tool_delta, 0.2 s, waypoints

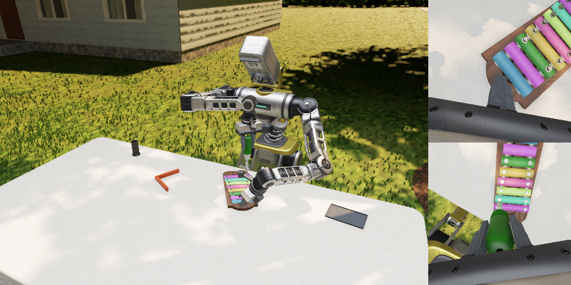R 143 640 1294, 0 100 1, -93 0 -36, 36. L 108 805 1087, -37 84 38, 72 0 69, 0. Base. Camera 835, -1 43 90, 100 2 0

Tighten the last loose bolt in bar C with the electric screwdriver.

R494498501500500493490 L498500503500500500500 B500500500
